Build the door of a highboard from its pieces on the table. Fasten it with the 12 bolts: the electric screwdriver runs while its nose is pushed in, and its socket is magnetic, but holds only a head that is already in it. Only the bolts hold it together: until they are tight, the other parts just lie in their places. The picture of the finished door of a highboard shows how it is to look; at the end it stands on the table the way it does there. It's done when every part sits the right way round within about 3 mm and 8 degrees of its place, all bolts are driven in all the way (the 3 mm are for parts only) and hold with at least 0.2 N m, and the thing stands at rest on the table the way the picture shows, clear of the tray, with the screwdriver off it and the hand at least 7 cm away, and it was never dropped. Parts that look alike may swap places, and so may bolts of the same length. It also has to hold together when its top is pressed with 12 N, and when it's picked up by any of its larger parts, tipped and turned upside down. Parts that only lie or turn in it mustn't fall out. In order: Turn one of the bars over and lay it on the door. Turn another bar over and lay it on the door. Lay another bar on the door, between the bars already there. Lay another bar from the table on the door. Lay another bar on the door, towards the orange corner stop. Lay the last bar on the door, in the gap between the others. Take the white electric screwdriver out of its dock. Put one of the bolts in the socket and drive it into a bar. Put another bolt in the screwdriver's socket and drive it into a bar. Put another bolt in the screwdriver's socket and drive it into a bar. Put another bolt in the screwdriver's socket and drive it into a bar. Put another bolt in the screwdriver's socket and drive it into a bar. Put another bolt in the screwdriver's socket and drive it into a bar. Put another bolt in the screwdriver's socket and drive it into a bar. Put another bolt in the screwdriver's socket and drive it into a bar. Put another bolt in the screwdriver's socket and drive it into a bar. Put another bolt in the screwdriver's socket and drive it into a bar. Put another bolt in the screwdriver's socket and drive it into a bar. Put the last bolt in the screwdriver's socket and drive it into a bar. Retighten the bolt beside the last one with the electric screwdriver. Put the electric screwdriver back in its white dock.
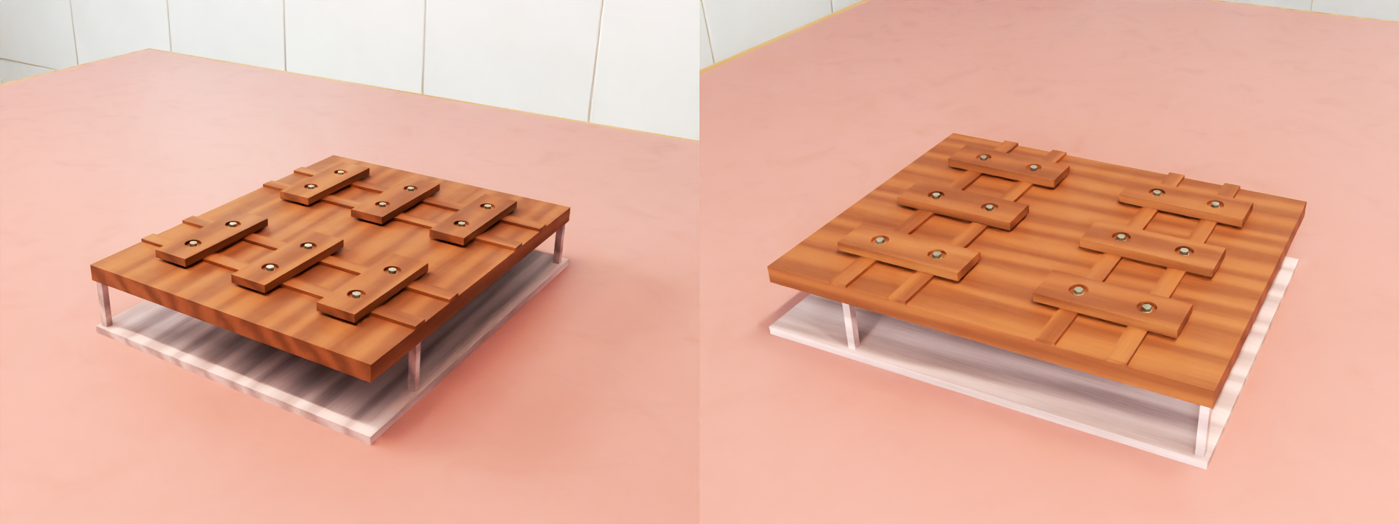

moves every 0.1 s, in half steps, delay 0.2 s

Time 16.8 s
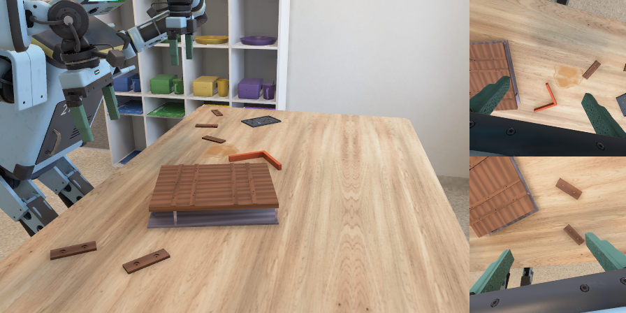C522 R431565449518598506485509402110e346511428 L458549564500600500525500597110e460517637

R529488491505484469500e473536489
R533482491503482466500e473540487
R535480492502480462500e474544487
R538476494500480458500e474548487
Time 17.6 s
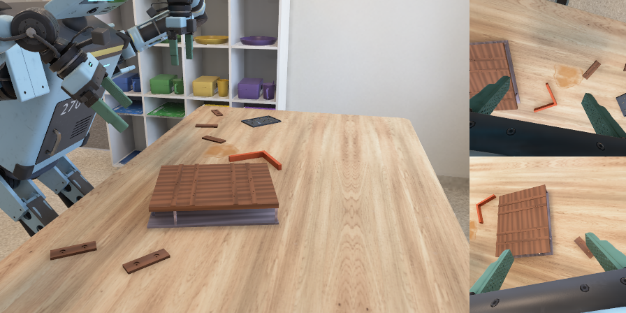C522 R446555446566573521521510403110e336530422 L458549564500600500525500597110e460517637

R547444503474478442500e501554490
R547438505463478437500
R541432508451480435500
R533424511439484434500e504518498
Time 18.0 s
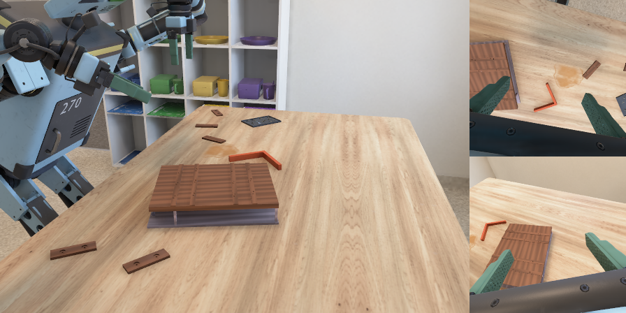C522 R457543446587543524536478409110e336542420 L458549564500600500525500597110e460517637

R519428512431488439500
R510432515428490443500e498502500
R500436518426492447500e496500500
R492444523426494447500
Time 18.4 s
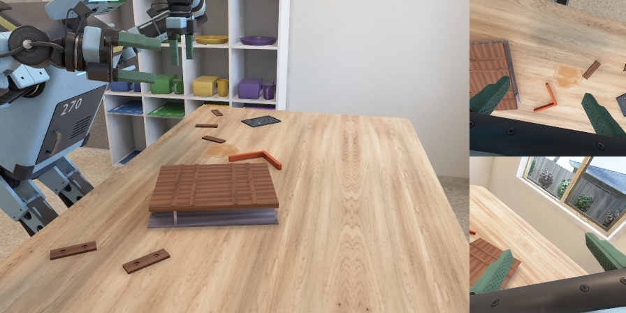C522 R461527449597509521520423439110e336544420 L458549564500600500525500597110e460517637

R487446527424494447500e492494503
R483454532422492450500
R480460536422492448500
R476468543420492446500
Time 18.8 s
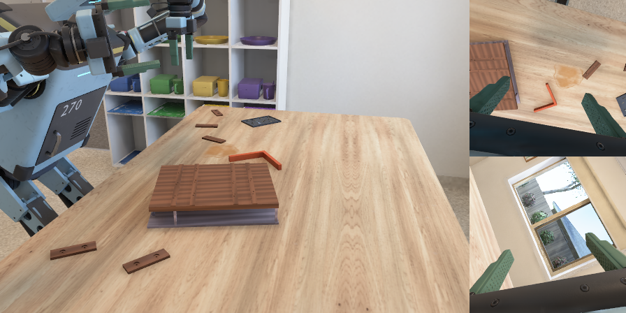C522 R459516455594484529485401493110e334543421 L458549564500600500525500597110e460518637

R473478547420490444500
R469492549422488446500
R467504554424486445500
R467518556426484445500
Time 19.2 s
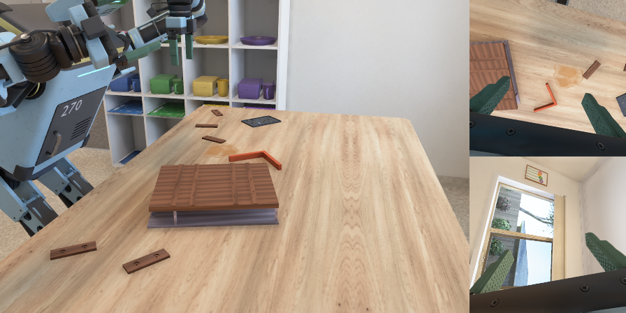C522 R452511466581470550446429545110e335545420 L458549564500600500525500597110e460518637

R469530553426480445500e523520494
R469542553428478447500e528518495
R471556553431476451500e530516495
R475566551435474452500e536518494 Le500506498
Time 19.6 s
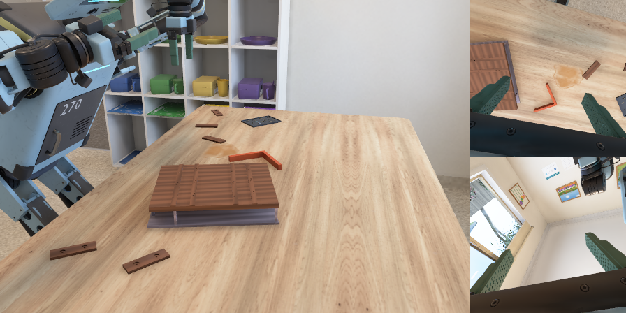C522 R445517478560476577420490559110e339549419 L458549564500600500525500597110e460516637

R478570544435472454500
R475576547424464449500e550508495
R478584538425462451500
R488588523434466465500e546500499
